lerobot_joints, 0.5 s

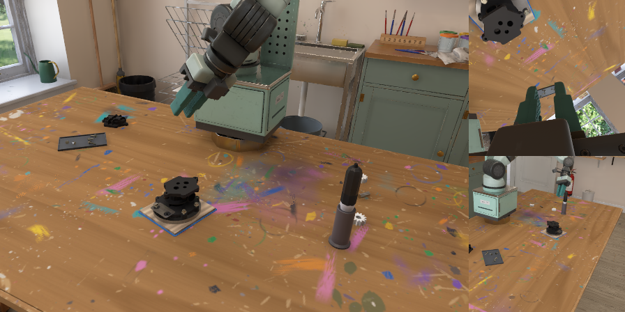R joints -66 50 -57 100 3 56 -45, 451 66 273, 6 -61 -79, 86 -38 35, 21. Camera 1057 463 545, -80 -37 -47, -43 90 3
{"j1.pos": -65.8, "j2.pos": 49.9, "j3.pos": -56.8, "j4.pos": 100.3, "j5.pos": 3.5, "j6.pos": 56.3, "j7.pos": -44.8, "grip.pos": 22}

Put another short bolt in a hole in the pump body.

{"j1.pos": -61.5, "j2.pos": 47.9, "j3.pos": -61.9, "j4.pos": 107.0, "j5.pos": 7.9, "j6.pos": 49.3, "j7.pos": -35.4, "grip.pos": 22}
